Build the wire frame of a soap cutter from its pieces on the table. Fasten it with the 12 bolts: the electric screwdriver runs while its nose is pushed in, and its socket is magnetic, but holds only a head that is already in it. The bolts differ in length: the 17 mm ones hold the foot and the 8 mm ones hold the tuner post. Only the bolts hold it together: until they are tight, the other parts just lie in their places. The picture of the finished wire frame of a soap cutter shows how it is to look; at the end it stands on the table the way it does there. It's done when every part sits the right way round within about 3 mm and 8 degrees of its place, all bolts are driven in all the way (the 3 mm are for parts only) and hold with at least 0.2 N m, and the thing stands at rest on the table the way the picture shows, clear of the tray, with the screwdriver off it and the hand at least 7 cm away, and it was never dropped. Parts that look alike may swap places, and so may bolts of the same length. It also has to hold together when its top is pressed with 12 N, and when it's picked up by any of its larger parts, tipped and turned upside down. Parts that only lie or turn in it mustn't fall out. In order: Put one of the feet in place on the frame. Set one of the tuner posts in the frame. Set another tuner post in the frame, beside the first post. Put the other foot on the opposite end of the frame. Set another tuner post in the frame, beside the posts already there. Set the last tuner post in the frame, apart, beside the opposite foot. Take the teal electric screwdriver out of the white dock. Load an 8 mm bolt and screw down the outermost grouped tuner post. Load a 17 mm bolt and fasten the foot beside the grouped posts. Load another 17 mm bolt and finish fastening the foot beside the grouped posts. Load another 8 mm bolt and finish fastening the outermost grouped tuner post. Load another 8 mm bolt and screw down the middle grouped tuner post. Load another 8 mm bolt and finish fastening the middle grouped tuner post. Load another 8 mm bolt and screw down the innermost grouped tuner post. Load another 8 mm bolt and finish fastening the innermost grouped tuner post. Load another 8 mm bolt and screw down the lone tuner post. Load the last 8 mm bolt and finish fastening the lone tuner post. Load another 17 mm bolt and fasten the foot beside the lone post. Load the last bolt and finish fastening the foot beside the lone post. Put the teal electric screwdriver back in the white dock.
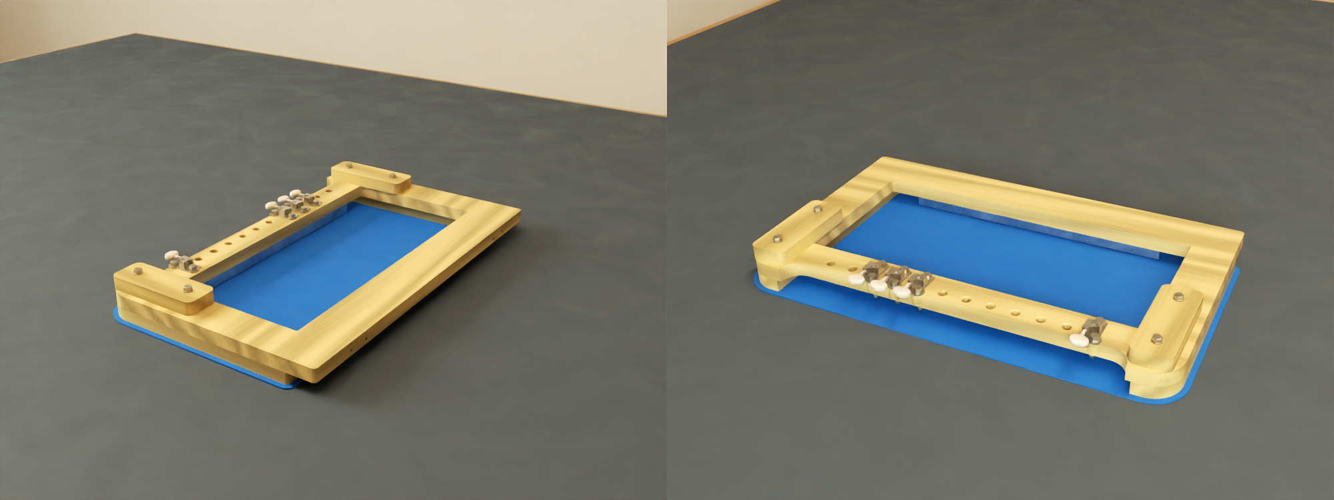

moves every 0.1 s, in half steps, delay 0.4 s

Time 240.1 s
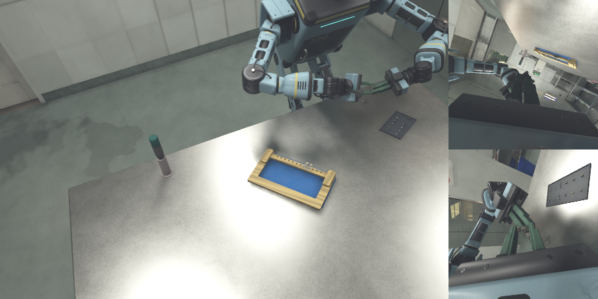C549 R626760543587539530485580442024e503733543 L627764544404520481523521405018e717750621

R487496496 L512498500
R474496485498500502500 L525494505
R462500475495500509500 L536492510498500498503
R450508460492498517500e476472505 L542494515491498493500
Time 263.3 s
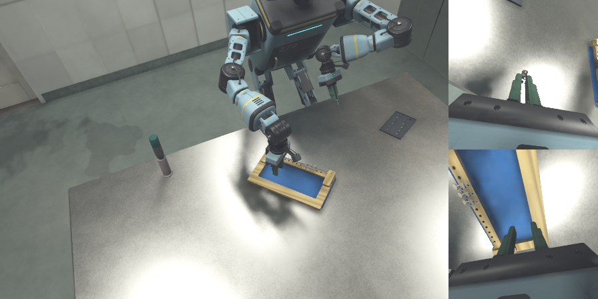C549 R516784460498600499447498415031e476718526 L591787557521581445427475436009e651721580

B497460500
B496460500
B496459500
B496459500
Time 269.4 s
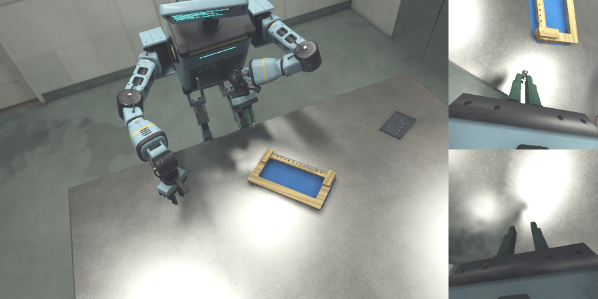C549 R423784435498600499447498415031e384718501 L498787532521581445427475436009e560721555

L533498445540542485500e523444519
L537494441545546486500
L536490439545550488500
L535492441543552492500
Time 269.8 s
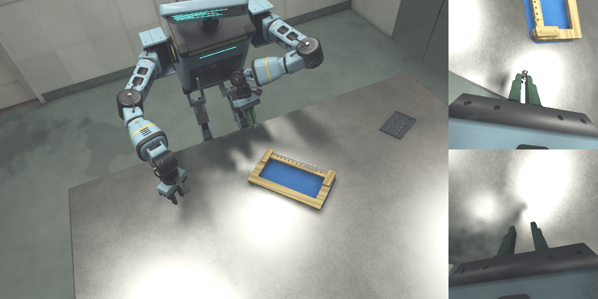C549 R423784435498600499447498415031e384718501 L500787528520586452420486442009e562718556

L533492441542552497500
L533492443542552499500
L535492443540554501500
L537494443539554505500
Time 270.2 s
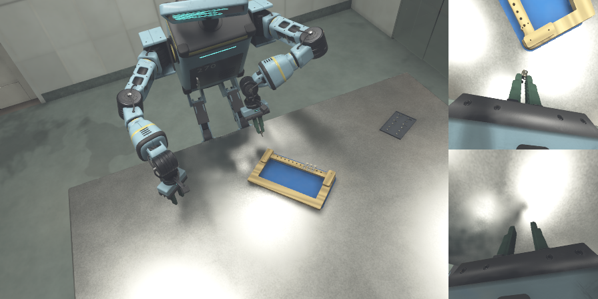C549 R423784435498600499447498415031e384718501 L508785515516596476404509473009e565709560

L535498445535550508500
L534502449531546508500
L531506456529542508500
L524514467523532509500
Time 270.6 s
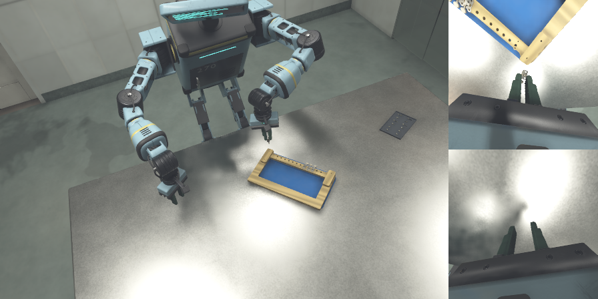C549 R423784435498600499447498415031e384718501 L515784503511599501402510514009e562710557

L515524476515520506500
L509524489506510501500
L504518498500504500500
L502508500
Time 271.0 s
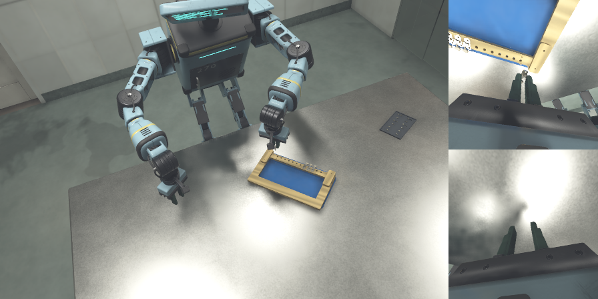C549 R423784435498600499447498415031e384718501 L522785492506597524412494547009e548719550

hold
hold
hold
L500500500
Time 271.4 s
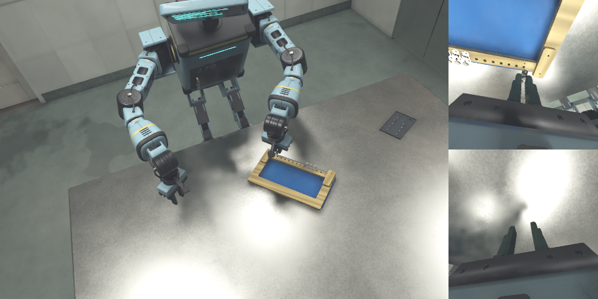C549 R423784435498600499447498415031e384718501 L523789491506596526414492551009e545722548

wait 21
L500502500
L500504500
L500508502502498502500
L500512502
L500512502500498502500
L500510502500498502500
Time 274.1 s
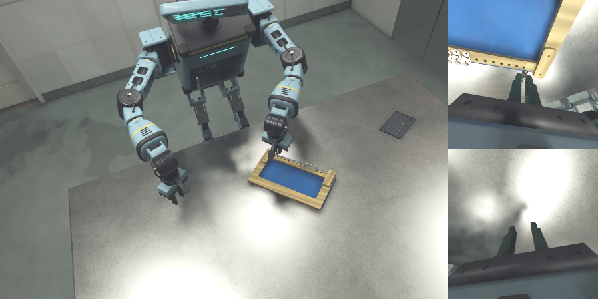C549 R423784435498600499447498415031e384718501 L523789491506596526414492551009e545722548

L500506500
L500506500
L500504500
L500504500
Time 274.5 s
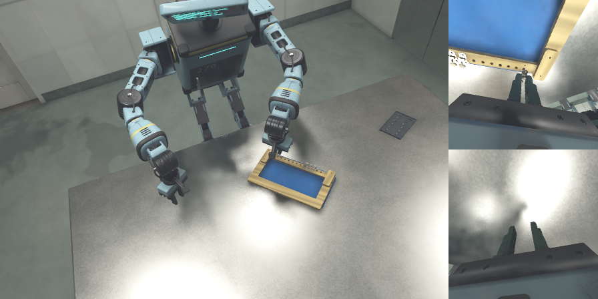C549 R423784435498600499447498415031e384718501 L523791491505596526414491550009e545723548

Le500494498
hold
hold
hold
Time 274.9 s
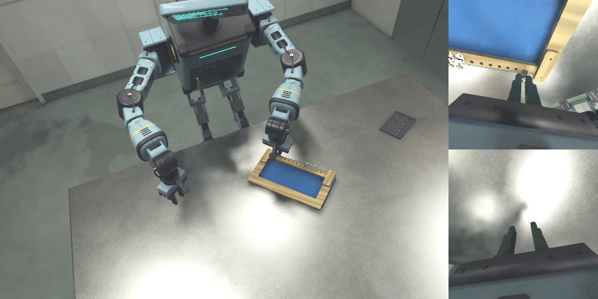C549 R423784435498600499447498415031e384718501 L523792491504596527414490549009e545724548

hold
hold
hold
hold
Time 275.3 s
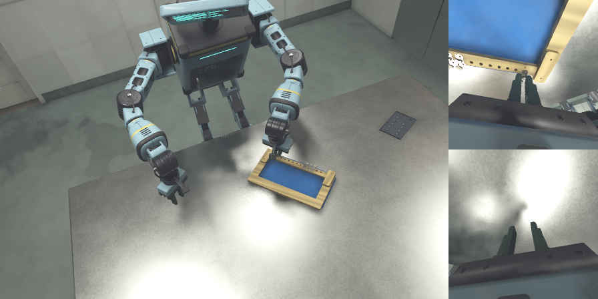C549 R423784435498600499447498415031e384718501 L523792491504596527414490549009e545723548

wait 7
L500502500
hold
L500506500
L500508500
L500508502
L500506500
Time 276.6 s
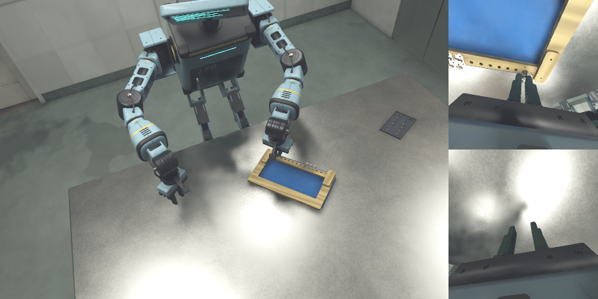C549 R423784435498600499447498415031e384718501 L523793491504596527414490549009e545724548

hold
hold
hold
hold
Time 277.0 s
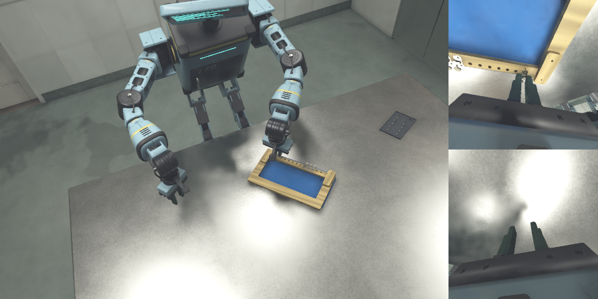C549 R423784435498600499447498415031e384718501 L523794491504596527414490549009e545724548

hold
hold
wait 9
L500502500
L500504500
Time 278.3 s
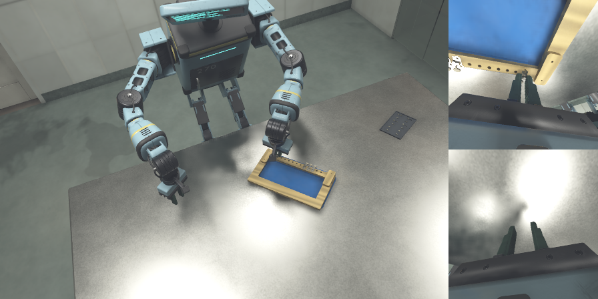C549 R423784435498600499447498415031e384718501 L523794491504596527414490549009e544725548

L500508500
L500510500
L500508500
L500506500
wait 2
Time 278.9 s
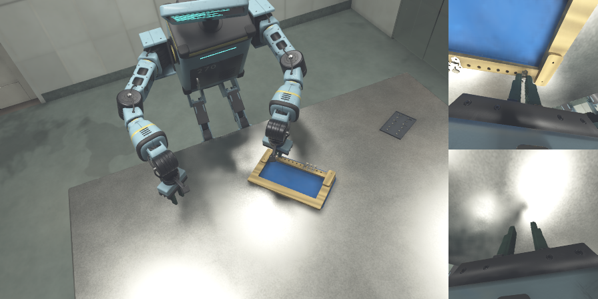C549 R423784435498600499447498415031e384718501 L523796491504596527414490549009e544725548

L500504500
hold
hold
hold
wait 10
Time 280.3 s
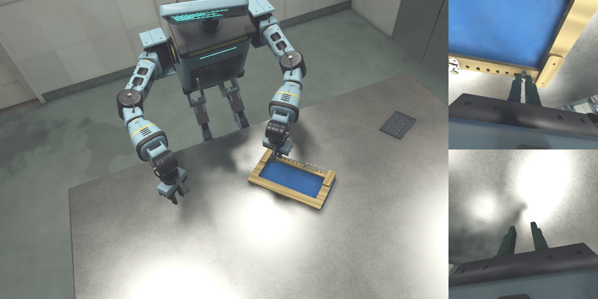C549 R423784435498600499447498415031e384718501 L523796491504596527414490549009e544726548

hold
hold
hold
hold
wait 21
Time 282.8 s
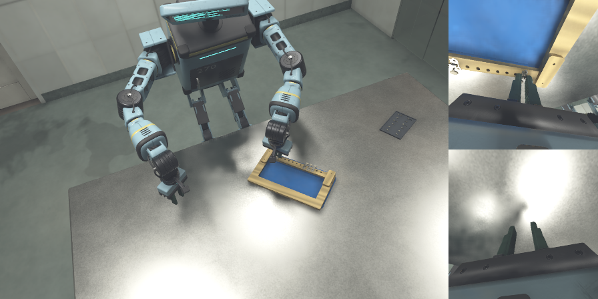C549 R423784435498600499447498415031e384718501 L523796491504596527414490549009e544726548

hold
hold
hold
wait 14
L500504500500500500514
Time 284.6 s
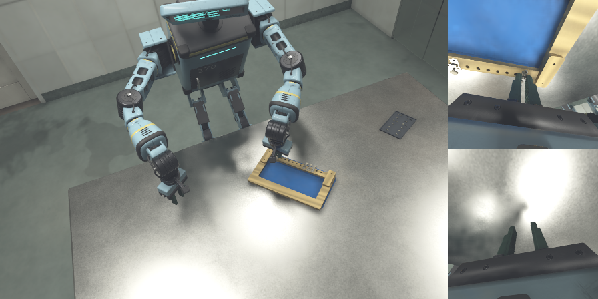C549 R423784435498600499447498415031e384718501 L523796491504596527414490549009e544726548

L500504500500500500507
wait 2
R500498500
R497490506500504500500 L502498500
R494478513500510500531 L502492500
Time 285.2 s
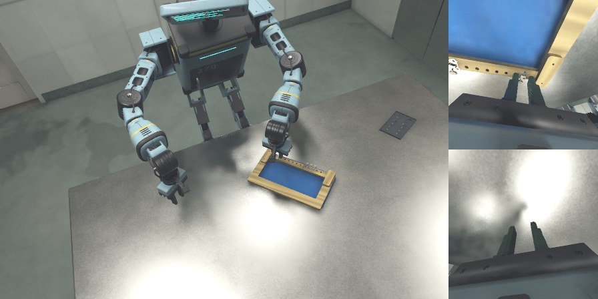C549 R423784435498600499447498415031e384718501 L523796491505596527414490549016e544726548

R489456526500518500500 L502476500
R485436536500524500500 L500462502
R480418545500530498500e446452521 L498452502
R478410547502534498500 L498452502
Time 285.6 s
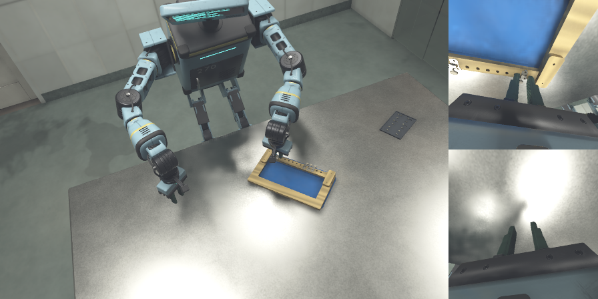C549 R422783436498600499445498416031e383718501 L523796491504596527414490549016e544726548

R478404549502536498500 L500460500
R477412553502536500500 L500480502
R478404551502536500500e459458529 L500482498
R477408553502534500500
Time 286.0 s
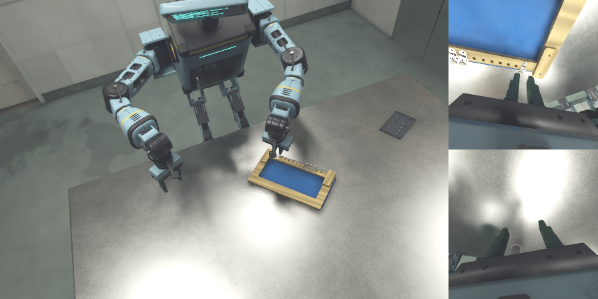C549 R419767444499600498430498429062e373710505 L523787491505596526414490549016e545722549

R475418558502532500500
R474426562502526500500
R468456569502518500500
R467480573502512500500e447500539
